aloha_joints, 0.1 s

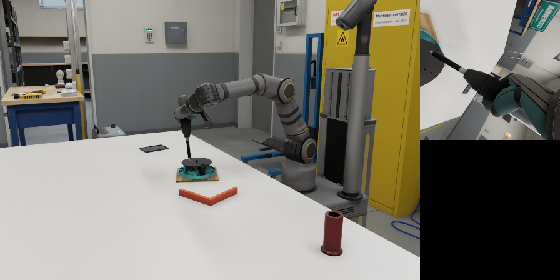R joints -17 20 -6 76 -63 92 19, 481 -90 201, -50 -74 -45, 85 -51 -11, 0, tips 14 37 101, 17 43 102, 4 33 100. Torso joints 310. Base. Camera 931 1177 448, -38 -90 -23, -92 39 -1
[-0.297, 0.353, -0.097, 1.318, -1.091, 1.601, 0.328, 0.00, 0.014, 0.037, 0.101, 0.017, 0.043, 0.102, 0.004, 0.033, 0.100, 0.310, 0.000, 0.000, 0.000]

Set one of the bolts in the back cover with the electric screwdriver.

[-0.283, 0.382, -0.111, 1.319, -1.120, 1.563, 0.348, 0.00, 0.019, 0.066, 0.083, 0.016, 0.022, 0.090, 0.004, 0.030, 0.099, 0.311, 0.000, 0.000, 0.000]
